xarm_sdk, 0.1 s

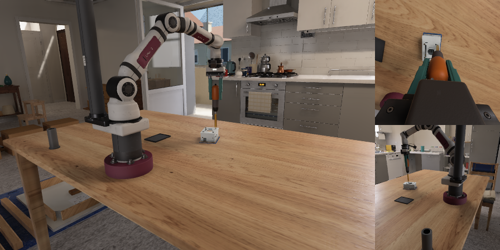R 473 -64 205, -2 -1 -100, 37 -93 0, 34. Camera -507 -701 372, 74 62 -25, 63 -77 -3
arm.set_servo_cartesian([473.4, -63.5, 204.7, 179.9, 1.3, 21.9])
arm.set_gripper_position(363)

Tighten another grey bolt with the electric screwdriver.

arm.set_servo_cartesian([473.8, -62.6, 203.7, 179.9, 1.3, 21.9])
arm.set_gripper_position(262)
